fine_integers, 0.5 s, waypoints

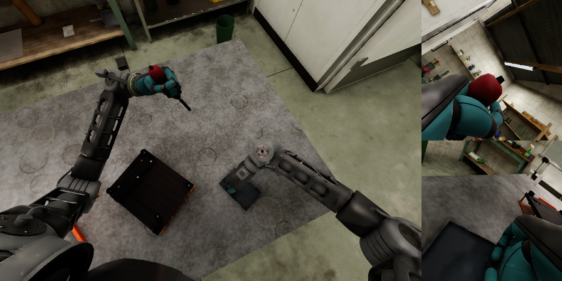R 333 -39 4, -9 1 -100, -87 48 8, 6, tips 18 32 106, 18 62 108, 6 44 74, -10 41 66. L 413 208 370, -52 -84 16, -84 47 -28, 0, tips 35 -64 103, 20 -38 67, 5 -38 67, -10 -35 61. Base. Camera 211 22 737, 33 14 -93, 40 -92 0
33326,-3888,377,15673,-26356,-816,554,1767,3214,10615,1792,6157,10767,625,4378,7397,-977,4055,6627,41329,20756,36968,5329,-14066,10710,0,3519,-6441,10274,2025,-3843,6715,543,-3756,6676,-965,-3455,6072,0,0,0

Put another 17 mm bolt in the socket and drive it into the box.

33380,-3853,-293,15689,-26362,-812,577,1771,3187,10653,1825,6143,10829,618,4380,7430,-975,4055,6637,41364,20784,37045,5340,-14136,10699,0,3468,-6570,10206,2178,-4647,5718,590,-4458,5777,-1029,-4272,5398,-9,-14,1
